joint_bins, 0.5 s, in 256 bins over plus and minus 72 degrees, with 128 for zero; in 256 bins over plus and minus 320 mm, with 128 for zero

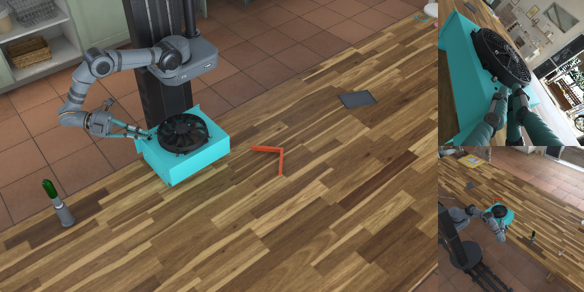R joints 42 49 64 80 0 131 -111, 382 -350 157, 73 66 -19, 14 12 98, 9. Torso joints 669. Base. Camera 1430 -741 1205, -57 39 -72, 60 80 -4

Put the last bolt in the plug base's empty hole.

128 128 128 128 128 128 128 12 128 128 128 128
